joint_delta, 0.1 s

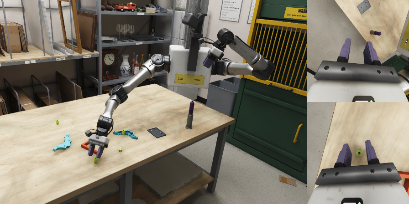R joints 46 45 -39 56 -139 51 25, 681 -553 58, 57 -22 -79, -35 -94 0, 38. L joints 102 25 -60 101 116 -97 -12, 422 24 520, -8 -41 -91, -99 16 1, 36. Torso joints 313. Base. Camera 1751 -303 834, -92 3 -39, 1 100 7

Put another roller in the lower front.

R498491498478500482492489 L500500500500500501501500
